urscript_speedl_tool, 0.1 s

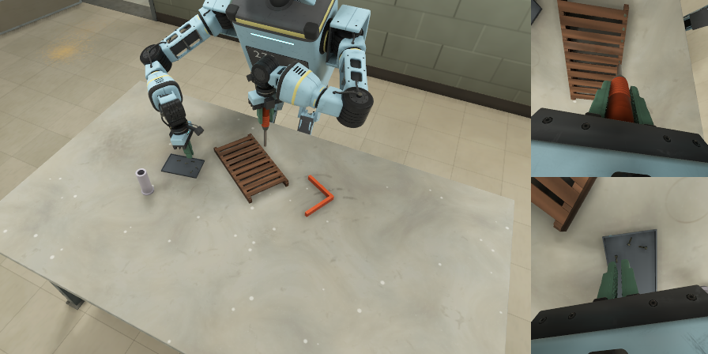R -296 1062 1019, 13 99 -6, -16 -4 -99, 8. L 0 907 1047, 0 100 0, 92 0 40, 30. Base. Camera 1118, 0 76 65, 100 0 0

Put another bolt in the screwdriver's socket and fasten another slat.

speedl(in_tool([-0.153, -0.003, -0.005, 0.12, -0.38, -0.22]), a=5) # right
rq_move(234) # right
speedl(in_tool([0.002, 0.001, -0.005, 0.00, 0.00, 0.00]), a=5) # left
rq_move(255) # left
set_base([0.000, 0.000, 0.00])
